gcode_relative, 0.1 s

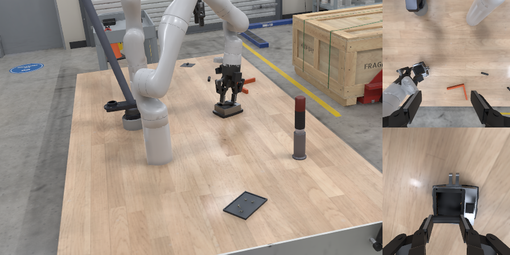R 396 -40 76, -17 -6 -98, 92 34 -18, 48. L 339 162 361, 0 0 -100, 0 100 0, 85. Camera -45 -1741 753, 14 90 -41, 98 -20 -9

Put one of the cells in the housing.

T1 G91 G1 X0.0 Y0.4 Z-1.5 A0.0 B0.0 C0.0 S42.6
